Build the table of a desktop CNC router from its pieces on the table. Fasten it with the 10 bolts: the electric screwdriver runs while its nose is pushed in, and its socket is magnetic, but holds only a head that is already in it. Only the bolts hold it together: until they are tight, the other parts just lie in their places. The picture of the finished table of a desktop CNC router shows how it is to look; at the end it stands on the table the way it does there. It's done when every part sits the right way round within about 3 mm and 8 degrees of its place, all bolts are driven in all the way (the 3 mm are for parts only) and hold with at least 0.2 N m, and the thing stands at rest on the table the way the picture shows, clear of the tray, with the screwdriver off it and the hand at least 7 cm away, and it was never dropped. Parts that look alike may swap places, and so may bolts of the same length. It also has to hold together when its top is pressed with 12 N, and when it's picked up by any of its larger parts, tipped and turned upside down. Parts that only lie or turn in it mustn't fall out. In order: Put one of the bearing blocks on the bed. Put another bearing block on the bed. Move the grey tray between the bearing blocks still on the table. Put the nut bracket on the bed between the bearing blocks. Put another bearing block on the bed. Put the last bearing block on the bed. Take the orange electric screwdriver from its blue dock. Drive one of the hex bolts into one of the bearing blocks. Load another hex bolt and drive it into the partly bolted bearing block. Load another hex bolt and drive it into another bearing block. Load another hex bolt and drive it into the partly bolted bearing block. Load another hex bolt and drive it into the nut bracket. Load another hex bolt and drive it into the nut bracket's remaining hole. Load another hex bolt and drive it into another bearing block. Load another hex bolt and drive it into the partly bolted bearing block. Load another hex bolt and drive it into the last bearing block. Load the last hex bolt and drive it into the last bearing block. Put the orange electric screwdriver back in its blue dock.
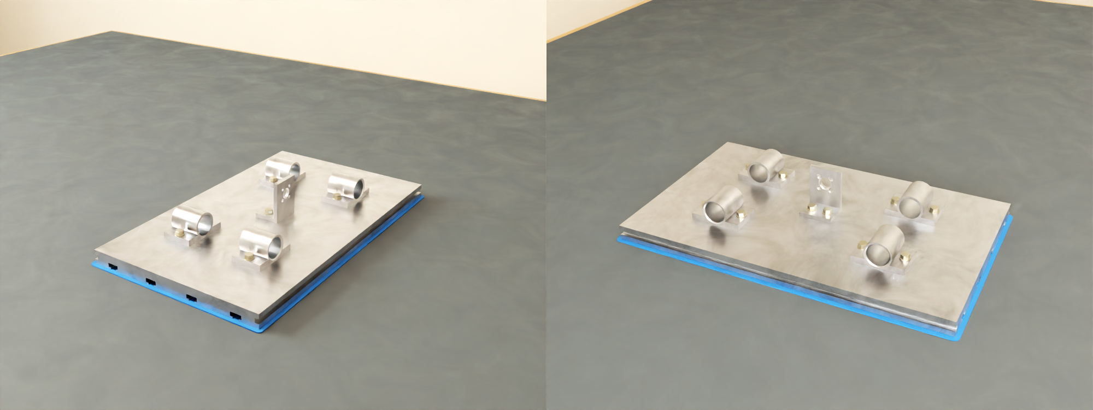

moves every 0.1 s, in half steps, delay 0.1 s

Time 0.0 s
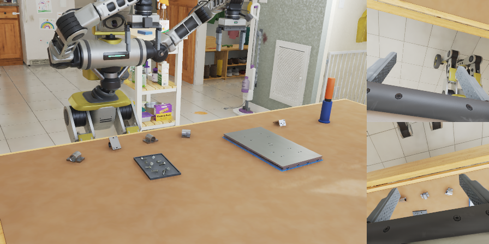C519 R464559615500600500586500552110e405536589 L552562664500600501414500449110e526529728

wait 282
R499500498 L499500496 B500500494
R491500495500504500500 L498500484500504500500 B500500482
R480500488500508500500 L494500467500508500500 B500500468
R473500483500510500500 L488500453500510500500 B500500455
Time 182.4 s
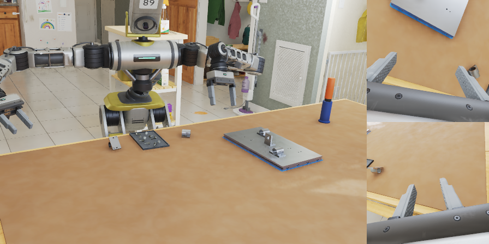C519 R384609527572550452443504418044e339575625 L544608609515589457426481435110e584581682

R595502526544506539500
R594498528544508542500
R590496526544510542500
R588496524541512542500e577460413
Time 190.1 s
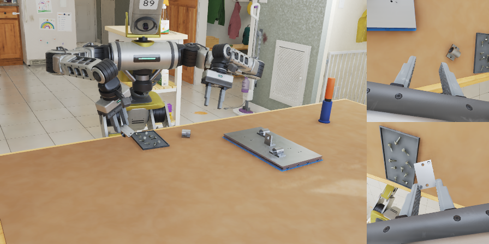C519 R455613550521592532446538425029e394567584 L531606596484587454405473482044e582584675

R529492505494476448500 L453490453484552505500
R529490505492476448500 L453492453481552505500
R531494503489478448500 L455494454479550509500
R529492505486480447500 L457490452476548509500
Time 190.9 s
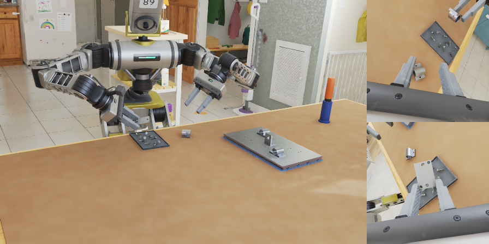C519 R468609552573560533509539409029e381580587 L511602575440568458426471560044e573591660

R525488503476490447500 L455490457465540510500
R522488503474494449500 L455490457462540510500
R522490503473496450500 L455492457462538510500
R522490503471498454500 L454494458460534511500
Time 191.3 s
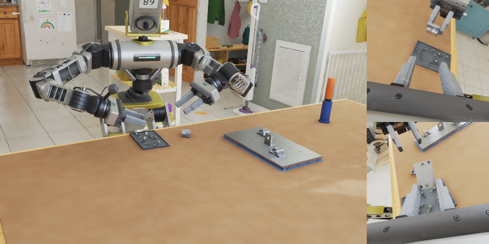C519 R473606552590534529526514404029e377590590 L501599565422551463451486586044e565597651

R521490501475500459500 L452496462460530511500
R514492502481502469500 L457498468466524509500
R508496501488502482500 L463500473475518507500
R506496501494502489500 L472504481484510505500
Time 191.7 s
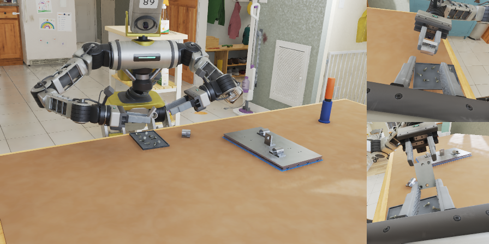C519 R477605552596513525526490404029e377600594 L491599558412536470471508595044e554602642

L481504489
L490502497497502500500
hold
hold
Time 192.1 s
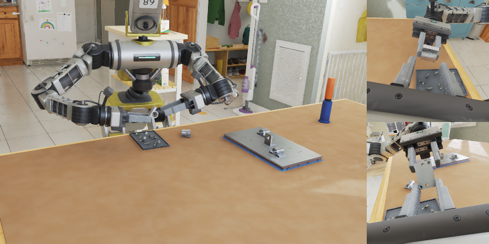C519 R477604552597510524525488404029e377601594 L487599556410533472474513596044e549603639

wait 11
L499500498
L492502496
L485504497
L478508495
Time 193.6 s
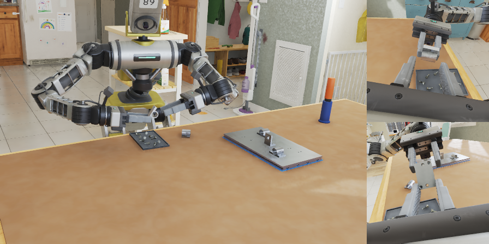C519 R477604552597510524525488404029e377601594 L487599555410533472474512596044e549603639

L477510493501500502500e491500492
L477510493
L482508494
L486506496
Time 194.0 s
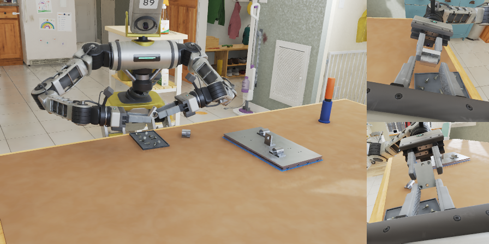C519 R477604552597510524525488404029e377601594 L482601554410532472474512596044e547603637

L492504496
hold
hold
L500498500500500500460
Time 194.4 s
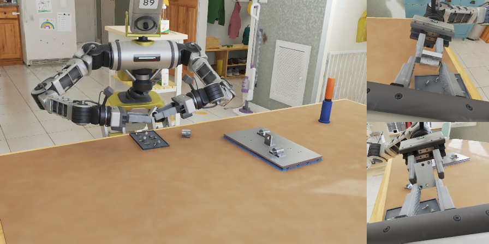C519 R477604552597510524525488404029e377601594 L480602553410532472474512596044e545604637

L500498500500500500460
L500500500500500500465
L500500500
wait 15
R500500500500498500515
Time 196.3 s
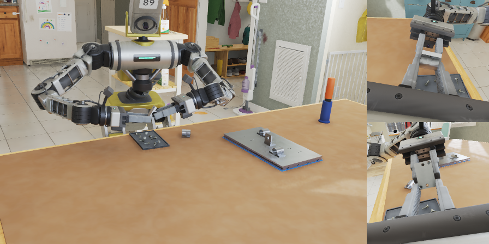C519 R477604552597510524525488404029e377601594 L480602553410532472474512596030e545604637

hold
hold
hold
hold
R494500499
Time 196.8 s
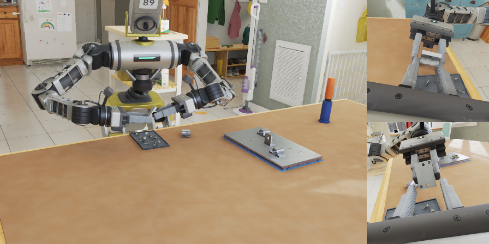C519 R477604552596510525526488404044e377601594 L480602553410532472474512596030e545604637

R488498497
R477496493
R465494492
R457494491 L507496499495500497500
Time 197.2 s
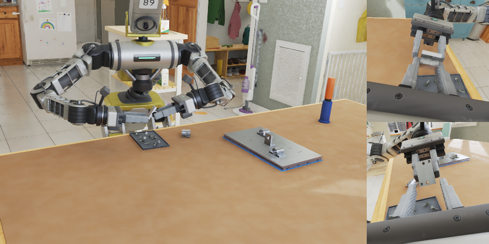C519 R473604551596510525526488404044e376601594 L480602553410532472474512596030e545604637

R454496488 L517488499491498492500
R464498490 L537480496483496482500
R478498495 L558474492474494474500
R490498497 L578474492468494467500
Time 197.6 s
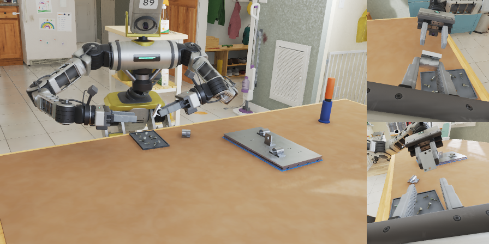C519 R465603549596510525526488404044e372600596 L486599553414538466474524594030e548602637

R496500498 L592476493465494459500
L599480493464494455500e550464527
L601484491465496453500
L602490490468498454500
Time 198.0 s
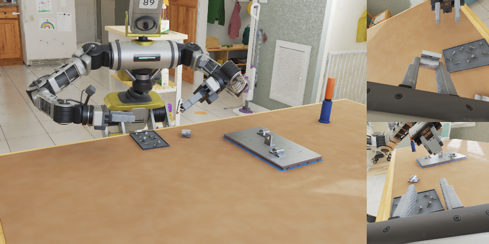C519 R464603549596510525526488404044e372600596 L506594551430552451483555582030e558595642

R500500500 L606496492471498451500
L609500492474498449500
L606502492476500447500
L606504492478502446500
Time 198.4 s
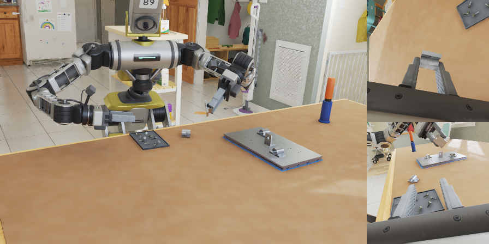C519 R464603549596510525526488404044e372600596 L529593549452562438507573568030e566589648

L606508492482502445500e523478523
L605512493485502446500
L603514494486504444500
L600518494491504443500
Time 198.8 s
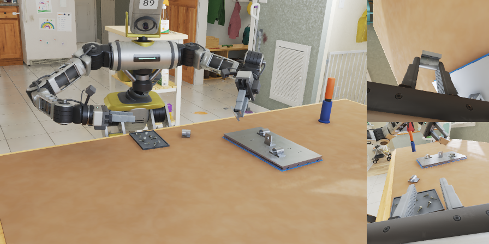C519 R464603549596510525526488404044e372600596 L553595548478568430539572558030e570585652

L601524491494504444500
L599528493495504443500
L601532499499504442500
L597538502502504442500
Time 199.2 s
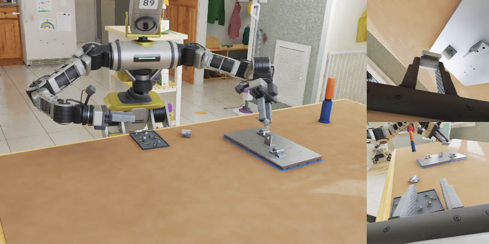C519 R464603549596510525526488404044e372600596 L575601546505569428569550553030e572584655

L592544503505502442500
L581550502507502448500
L567554500508502455500
L546552499507502464500
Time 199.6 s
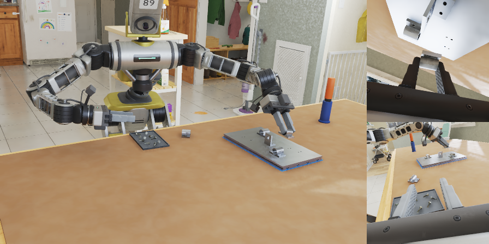C519 R464603549596510525526488404044e372600596 L594611547531565431584516552030e573585657

L529544498504500476500
L516530498501500489500
L504518499
L500508500
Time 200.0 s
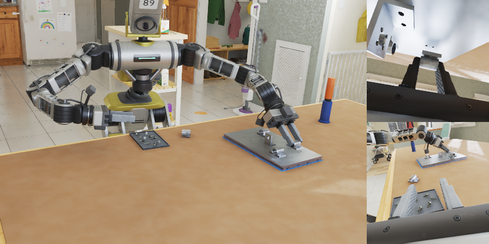C519 R464603549596510525526488404044e372600596 L600620547540561432586501552030e572588656

hold
hold
hold
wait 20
L502502499502500499500
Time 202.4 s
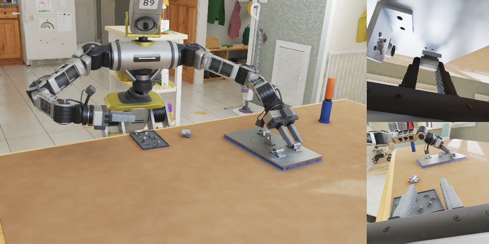C519 R464603549596510525526488404044e372600596 L600620547540561432586501552030e572589656

L500504497
L500508497
L503510500500498500500
L503508500
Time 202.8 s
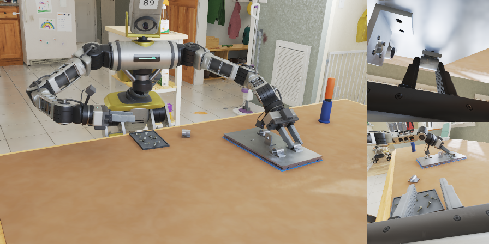C519 R464603549596510525526488404044e372600596 L600621546541562433585500552030e572589655

L502506499
hold
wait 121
L501504502500500500515
L501504502500500500512e503492500
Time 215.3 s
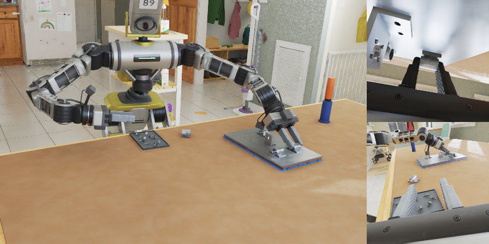C519 R464603549596510525526488404044e372600596 L600622546541561433585501552030e571589655

hold
L502498499500500500500
L500498500
L497492502
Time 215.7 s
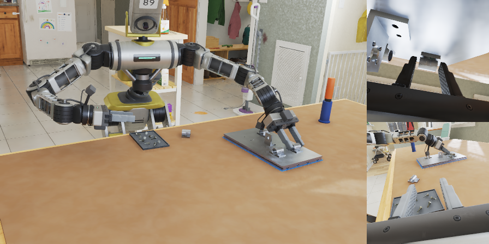C519 R464603549596510525526488404044e372600596 L601623546541562433585500552042e572588655

L494484505
L492472512
L485460517
L473456524506502501500
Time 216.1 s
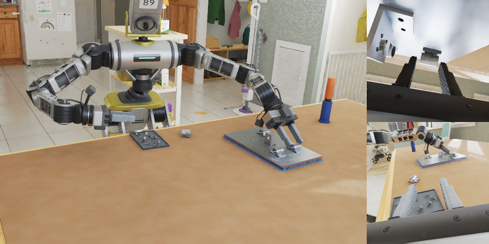C519 R464603549596510525526488404044e372600596 L599619548541562433585500552042e573587657

L456458528511506501503
L435464531517510502500
L418476535522512503500
L406486536525516503500
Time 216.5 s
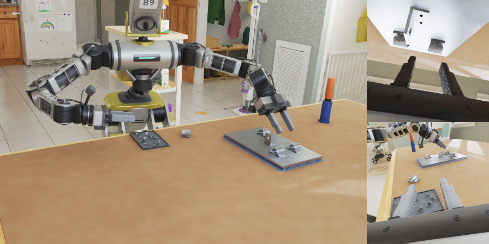C519 R464603549596510525526488404044e372600596 L590610554538567436587497549045e576583660

L401492536528518503500
L397498534529518505500
L394502531528518506500
L391504530526520507500
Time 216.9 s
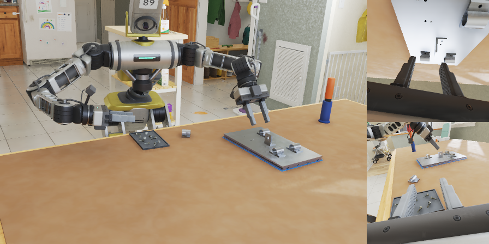C519 R464603549596510525526488404044e372600596 L569607561529579446593491536045e575579658

L391504533526520507500
L391506533526520507500
L391512533526520507500
L394516534525522508500
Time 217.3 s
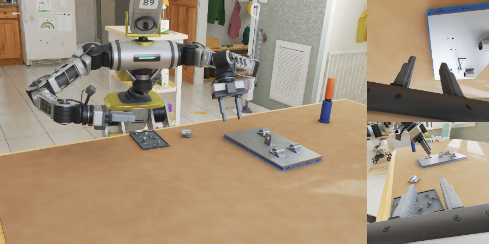C519 R464603549596510525526488404044e372600596 L545608568518589459597490520045e570578652

L397516534523522510500
L400518531523520510500
L404520528520520509500e465502466
L422526521517516509500
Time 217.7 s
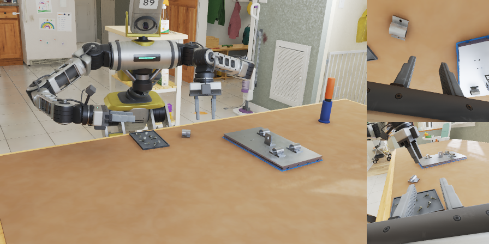C519 R464603549596510525526488404044e372600596 L522612576506596473600494503045e564578643

L442530513513512507500
L465528505507508505500
L484518500
L497510500
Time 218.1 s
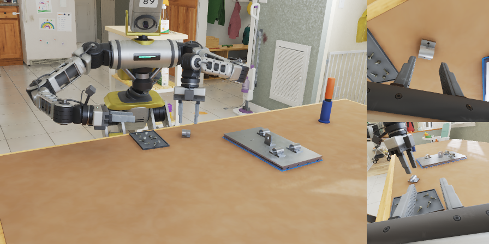C519 R464603549596510525526488404044e372599596 L509617579499598483600500493045e558581639

hold
L500500500
hold
hold
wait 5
